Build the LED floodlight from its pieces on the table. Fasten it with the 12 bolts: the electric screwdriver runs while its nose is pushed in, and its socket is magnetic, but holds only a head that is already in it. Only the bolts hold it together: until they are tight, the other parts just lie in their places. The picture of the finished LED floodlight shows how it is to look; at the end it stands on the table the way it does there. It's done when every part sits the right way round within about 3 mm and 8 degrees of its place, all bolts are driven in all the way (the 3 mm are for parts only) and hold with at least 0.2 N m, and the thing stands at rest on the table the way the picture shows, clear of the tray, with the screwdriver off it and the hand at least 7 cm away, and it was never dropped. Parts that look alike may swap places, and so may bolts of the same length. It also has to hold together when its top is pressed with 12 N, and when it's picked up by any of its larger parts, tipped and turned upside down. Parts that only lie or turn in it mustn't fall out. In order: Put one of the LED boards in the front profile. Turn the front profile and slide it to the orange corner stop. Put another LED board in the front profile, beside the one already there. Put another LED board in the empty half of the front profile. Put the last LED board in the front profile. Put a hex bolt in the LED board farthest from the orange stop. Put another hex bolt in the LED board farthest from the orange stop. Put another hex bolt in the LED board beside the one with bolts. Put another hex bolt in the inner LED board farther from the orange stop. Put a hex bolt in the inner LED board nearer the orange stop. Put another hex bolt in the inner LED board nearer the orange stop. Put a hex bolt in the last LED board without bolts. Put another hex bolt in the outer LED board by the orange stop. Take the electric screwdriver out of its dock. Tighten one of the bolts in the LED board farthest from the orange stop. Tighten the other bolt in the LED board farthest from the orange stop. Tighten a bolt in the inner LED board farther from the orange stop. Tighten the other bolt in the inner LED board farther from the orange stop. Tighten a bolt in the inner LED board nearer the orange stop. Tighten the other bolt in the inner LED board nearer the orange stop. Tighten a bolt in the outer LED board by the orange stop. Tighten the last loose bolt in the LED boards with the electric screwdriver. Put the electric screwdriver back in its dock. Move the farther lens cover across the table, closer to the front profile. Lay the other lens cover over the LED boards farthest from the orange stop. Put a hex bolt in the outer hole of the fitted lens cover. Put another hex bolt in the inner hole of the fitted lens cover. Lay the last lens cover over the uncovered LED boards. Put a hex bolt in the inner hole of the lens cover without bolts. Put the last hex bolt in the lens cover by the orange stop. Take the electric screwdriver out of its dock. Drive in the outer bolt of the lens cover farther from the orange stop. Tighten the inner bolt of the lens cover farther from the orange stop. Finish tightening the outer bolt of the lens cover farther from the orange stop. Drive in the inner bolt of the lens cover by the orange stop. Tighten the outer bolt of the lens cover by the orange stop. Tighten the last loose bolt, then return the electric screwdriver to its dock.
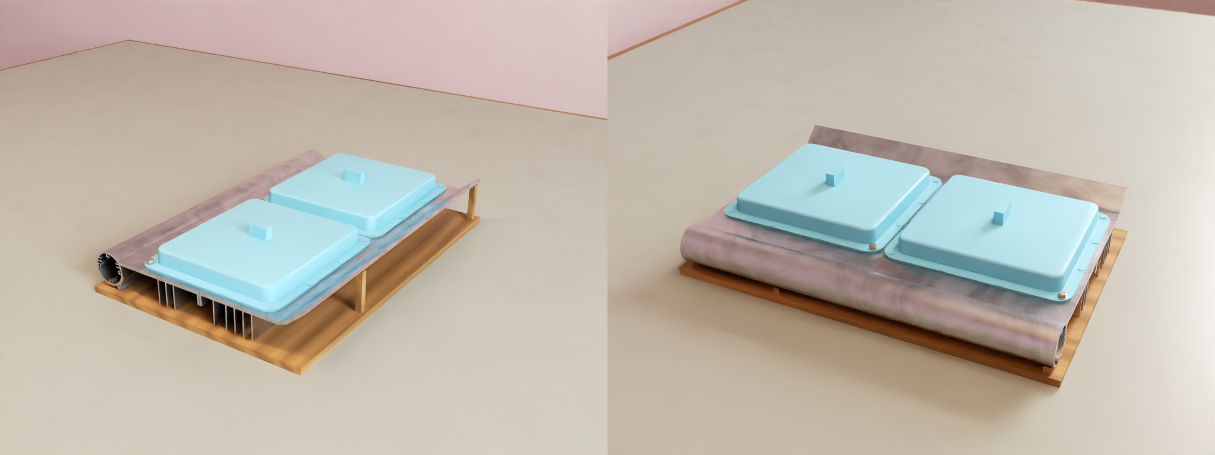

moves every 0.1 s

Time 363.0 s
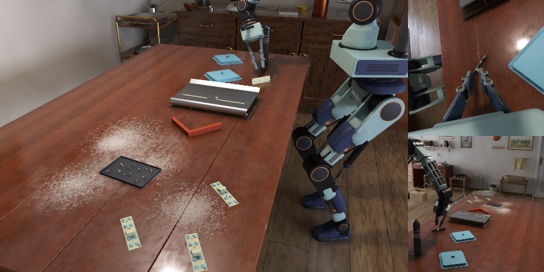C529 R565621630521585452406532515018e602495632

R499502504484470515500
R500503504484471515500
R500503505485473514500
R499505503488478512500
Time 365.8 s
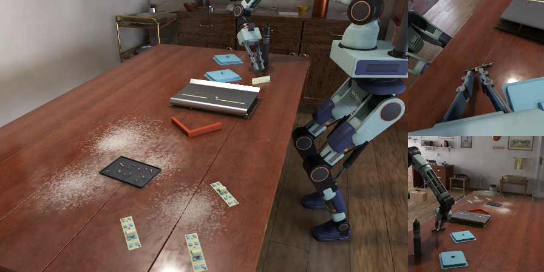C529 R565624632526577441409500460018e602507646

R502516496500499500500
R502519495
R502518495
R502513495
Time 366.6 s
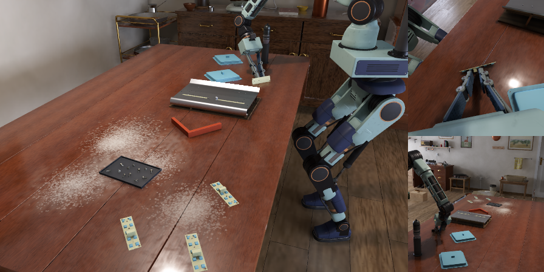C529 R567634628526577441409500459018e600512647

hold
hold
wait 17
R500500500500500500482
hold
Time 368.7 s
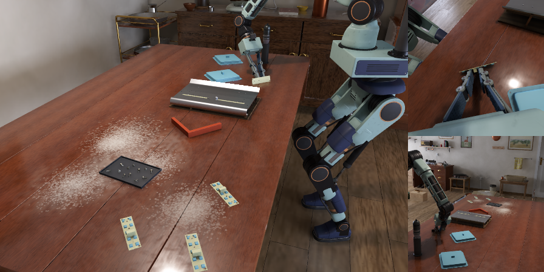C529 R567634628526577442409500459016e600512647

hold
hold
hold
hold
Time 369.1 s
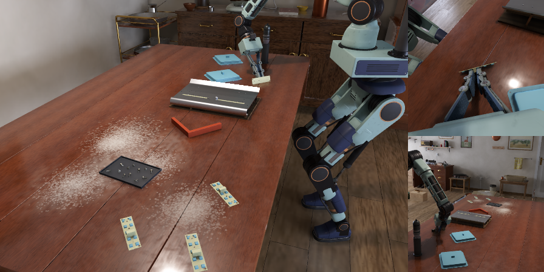C529 R567634628526577442409500459007e600512647

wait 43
R500499500
R501492500501499499500
R503483500501499498500
R511475500505495494500
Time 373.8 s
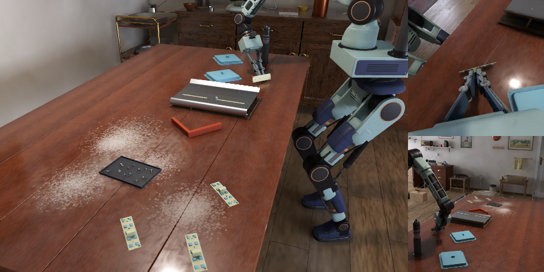C529 R567630628528577443409501458007e601509646

R521471502509491490500e496475471
R528474506515486486500
R529479513521482484500
R523484520526481485500
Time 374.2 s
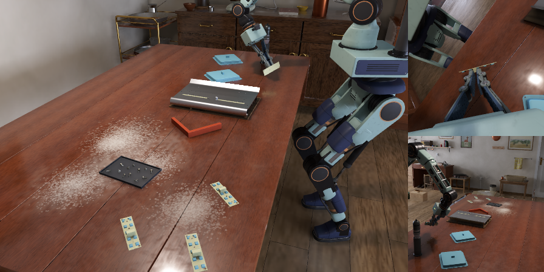C529 R577620630547579461418523447007e598499631

R513486526528480489500
R500488529529480494500
R489490530530480499500
R476490527529479504500
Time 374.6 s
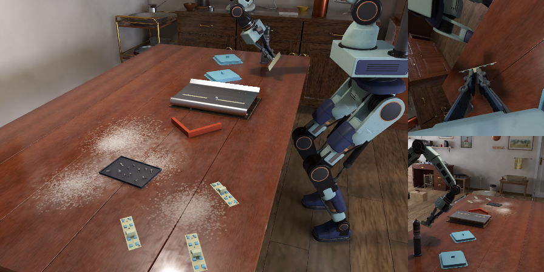C529 R580614643562577517442559444007e593495613

R465490522527479508500
R456491515525480512500
R451492507522481515500
R448493499518481517500
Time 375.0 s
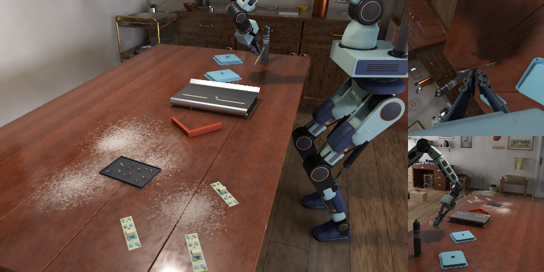C529 R562610651539570560446570453007e591494597

R449494493514482518500
R449493488511484518500
R450494483508485518500
R452495479506485518500
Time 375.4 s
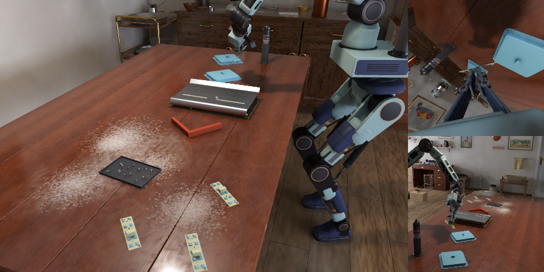C529 R540607647505563577441564451007e591494584

R455497476505485517500
R457498471503486517500
R459498468501486517500
R462497464500486517500
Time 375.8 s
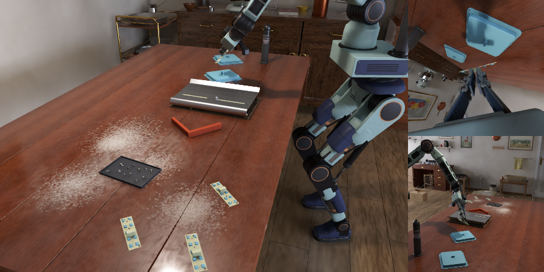C529 R521605636474556578437552442007e592495574

R465497461499487516500
R467499459498487515500
R469500457497487515500
R473501456496487515500
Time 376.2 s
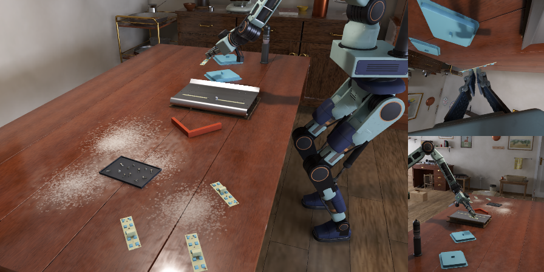C529 R506604618448549570439536429007e593498564

R475502454495487514500
R478504454494487513500
R480505454493488513500
R483508453493488512500
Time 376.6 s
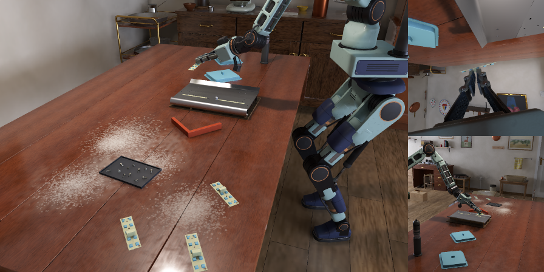C529 R495605599427541555447518417007e594502557

R485513451493488511500
R489520457493489510500
R492528464494491508500
R496529478496494505500
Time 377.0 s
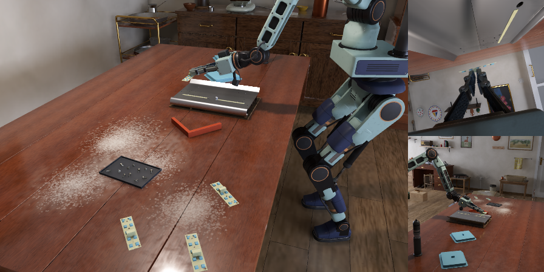C529 R490612582415535541458504409007e590512552

R499524490498497502500
R500514498
R500505500
hold
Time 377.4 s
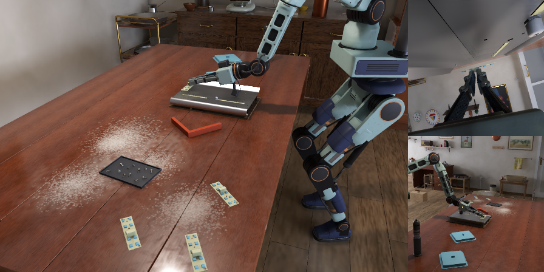C529 R489621577413533536462500408007e587518551

hold
hold
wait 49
R502503500
R504507500500499501500
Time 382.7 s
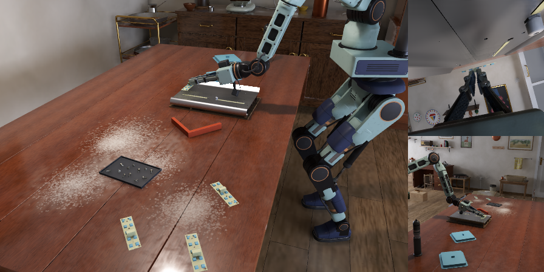C529 R489621577413533536462500408007e587517551

R504508501
R502507501500499500500
R500506501
R499504500
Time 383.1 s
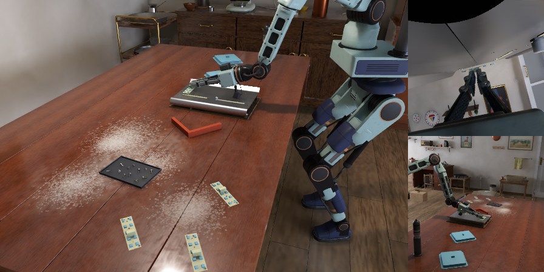C529 R490624578412533535463500407007e586520550

R499502500
hold
hold
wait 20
R500502500
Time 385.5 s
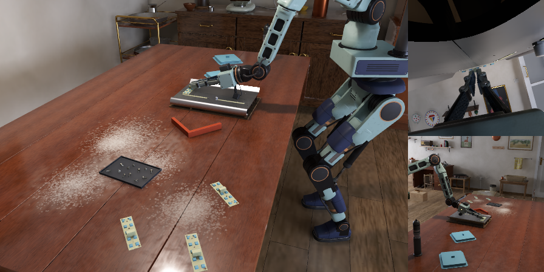C529 R490625578412533535463500407007e586520550

R500503500
R500504500
hold
hold
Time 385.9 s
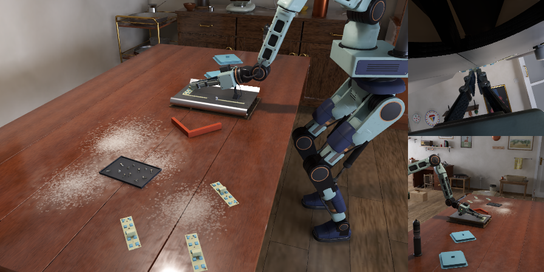C529 R490625578412532535463500407007e586521550

hold
hold
hold
hold
hold
hold
hold
hold
hold
hold
hold
hold
R500502500
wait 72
R500501500500500500515
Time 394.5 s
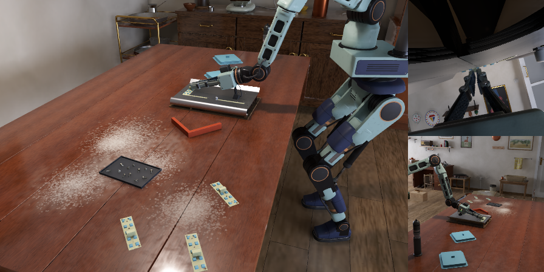C529 R490626577412532535463500407007e586521550

R500501500500500500511
hold
hold
hold
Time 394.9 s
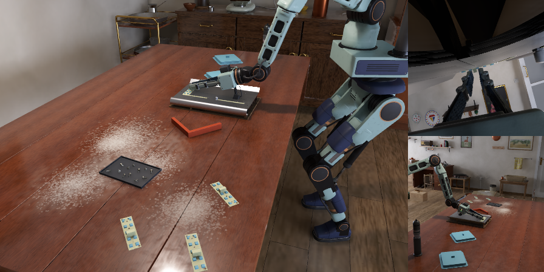C529 R490626577412532535463500407018e586522550

R501495500
R504486499
R506476497496501500500
R506471496491503501500
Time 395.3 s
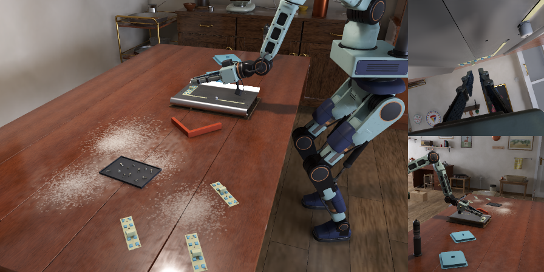C529 R492618576412534535462496408018e588516551

R506472496483506502500
R508476495475510503540
R509480494470513503540
R510483493468514503540
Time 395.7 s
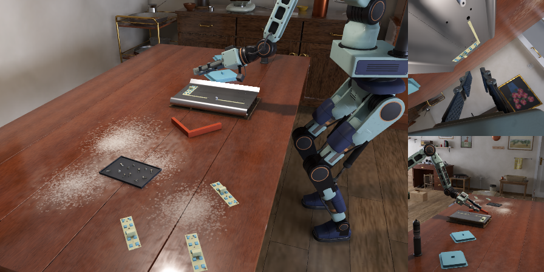C529 R496608574416542533450460423035e593502558

R511486493468515503540
R511489493468516503540
R511491493469517503540
R511491493469518502540
